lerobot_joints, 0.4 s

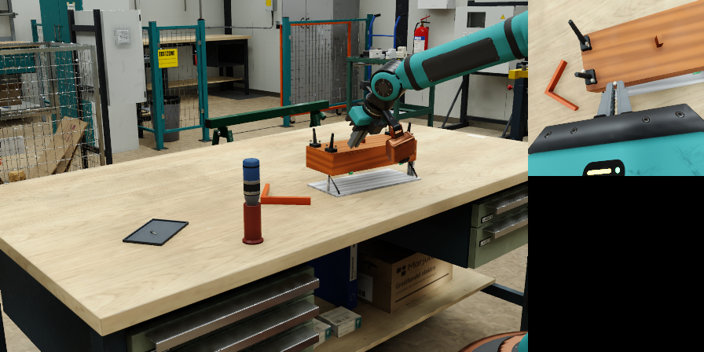R joints -13 -12 122 -18 35 -152, 639 95 143, 61 -3 -79, -6 -100 -1, 6. Camera -587 1229 505, 80 -54 -26, -57 -82 -2
{"j1.pos": -13.2, "j2.pos": -11.5, "j3.pos": 121.9, "j4.pos": -17.6, "j5.pos": 34.9, "j6.pos": -152.0, "grip.pos": 5}

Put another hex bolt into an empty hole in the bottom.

{"j1.pos": -13.0, "j2.pos": -11.0, "j3.pos": 121.9, "j4.pos": -17.5, "j5.pos": 34.4, "j6.pos": -152.1, "grip.pos": 0}
